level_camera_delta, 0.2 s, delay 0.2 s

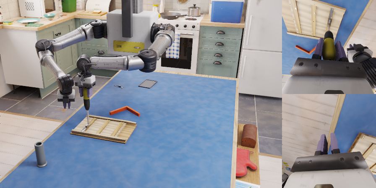R -434 796 1616, -9 96 28, 99 6 12, 13. L -291 665 1483, -1 100 -4, -96 0 27, 32. Base. Camera 877, 0 41 91, 100 0 0

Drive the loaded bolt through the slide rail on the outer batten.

R500500501 L500507500499500501468 B500500500
